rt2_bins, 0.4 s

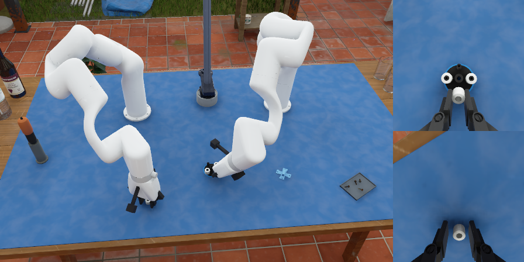R 559 -272 28, 0 0 -100, -43 -90 0, 36. L 462 0 42, -42 -31 -85, -58 82 -1, 20. Camera 1238 -154 1045, -70 6 -71, 8 100 0

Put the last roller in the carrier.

0 128 128 127 128 128 128 255 124 126 129 157 88 124 254
